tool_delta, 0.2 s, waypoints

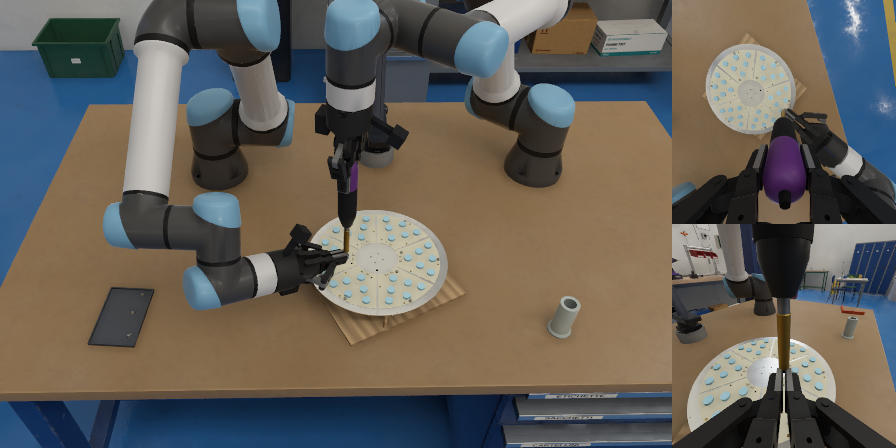R 3 865 780, 82 27 50, 52 0 -86, 2. L 24 665 794, 0 100 -1, -36 -1 -93, 35. Camera 1034, 0 70 71, 100 0 0

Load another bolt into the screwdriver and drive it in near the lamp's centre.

R501500500500500500498 L500500500500500500490
